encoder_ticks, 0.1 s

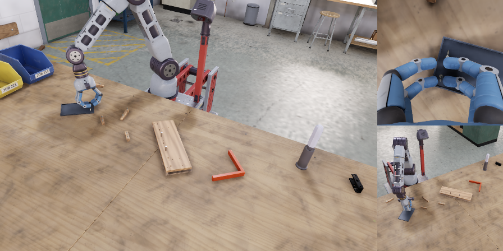R joints 31 19 119 16 49 -10, 714 -180 9, 2 23 -97, 85 -52 -11, 9, tips 18 -13 131, 18 13 130, -18 12 130, -18 -12 130. Torso joints 199. Base. Camera 1561 660 764, -75 -29 -59, -42 90 9
2406,2264,3404,2229,2605,1929,9,18,-13,131,18,13,130,-18,12,130,-18,-12,130,199,0,0,2048

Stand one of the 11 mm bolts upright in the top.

2406,2266,3405,2230,2603,1928,9,18,-12,130,18,13,130,-18,12,131,-18,-12,131,196,0,0,2048
